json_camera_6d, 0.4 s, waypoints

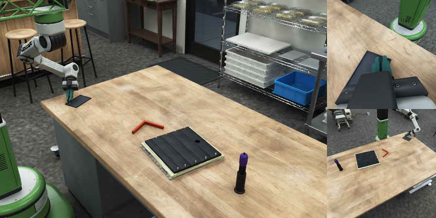R -607 -63 2246, 4 91 -41, -100 3 -4, 9. Base. Camera 1077, -1 -87 -49
{"arm": {"position": [-0.607, -0.063, 2.246], "rotation": [0.019, -0.406, -0.914, -0.999, 0.032, -0.035], "gripper": 0.009}, "base": [0.000, 0.000, 0.000]}

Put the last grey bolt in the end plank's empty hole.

{"arm": {"position": [-0.607, -0.054, 2.252], "rotation": [0.020, -0.431, -0.902, -0.999, 0.030, -0.037], "gripper": 0.010}, "base": [0.000, 0.001, 0.000]}
